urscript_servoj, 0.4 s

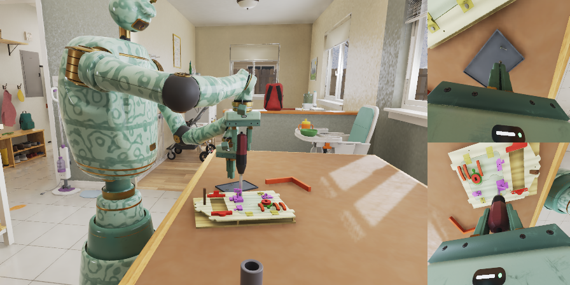R joints 83 22 -79 91 117 -118 2, 491 -76 205, 0 1 -100, -96 -26 0, 34. L joints 30 2 -32 94 70 -140 158, 445 74 56, 3 -5 -100, -93 37 -5, 2. Torso joints 339. Base. Camera 536 -992 410, -15 97 -20, 99 15 0
servoj([1.4438, 0.3811, -1.3781, 1.5950, 2.0358, -2.0540, 0.0322]) # right
rq_move(176) # right
servoj([0.5229, 0.0392, -0.5653, 1.6411, 1.2253, -2.4448, 2.7605]) # left
rq_move(251) # left
set_torso([0.339])
set_base([0.000, 0.000, 0.0000])

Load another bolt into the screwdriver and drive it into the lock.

servoj([1.4334, 0.3816, -1.3764, 1.5928, 2.0261, -2.0469, 0.0248]) # right
rq_move(198) # right
servoj([0.4007, 0.0558, -0.4710, 1.7540, 0.9628, -1.9211, 2.7982]) # left
rq_move(254) # left
